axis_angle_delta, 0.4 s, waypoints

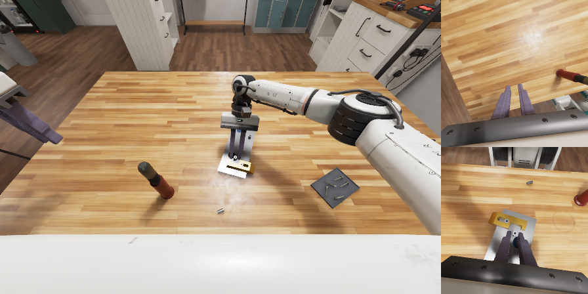R 450 -59 30, -46 6 -89, 13 99 0, 20. L 380 442 232, 0 0 -100, -14 -99 0, 20. Base. Head 0 55. Camera 142 0 529, 57 0 -82, 0 -100 0

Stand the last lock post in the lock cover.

right position: -0.1 0.1 2.0; rotation: -0.04 -0.05 1.00 0.5
base: 0.0 0.0 0.0
head: 0.3 -0.4
